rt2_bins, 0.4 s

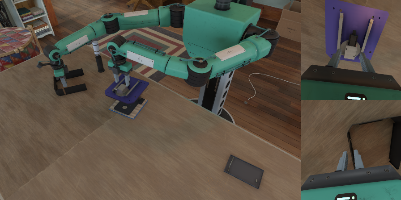R 723 -576 86, 0 0 -100, -49 -87 1, 18. L 572 -226 191, 1 0 -100, -23 97 0, 54. Base. Camera 1095 444 883, -52 -48 -70, -66 75 -2

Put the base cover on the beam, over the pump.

0 128 128 128 128 128 128 212 128 128 131 128 128 128 131 128 128 128
